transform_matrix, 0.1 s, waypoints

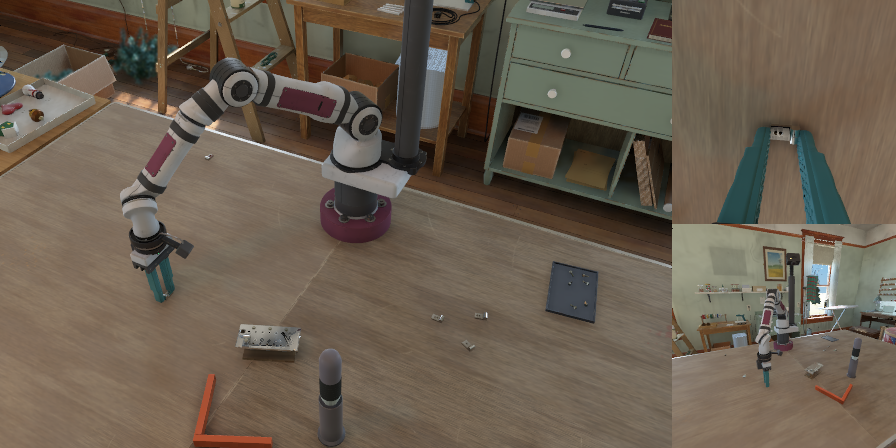R 399 -256 772, 0 -1 -100, 100 0 0, 23. Camera 989 457 1718, -66 -34 -67, -45 89 -1
matrix: -0.005 1.000 0.001 0.399 1.000 0.005 -0.006 -0.256 -0.006 0.001 -1.000 0.772; gripper: 0.023

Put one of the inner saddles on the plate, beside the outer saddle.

matrix: -0.005 1.000 0.006 0.400 1.000 0.005 0.002 -0.256 0.002 0.006 -1.000 0.784; gripper: 0.015
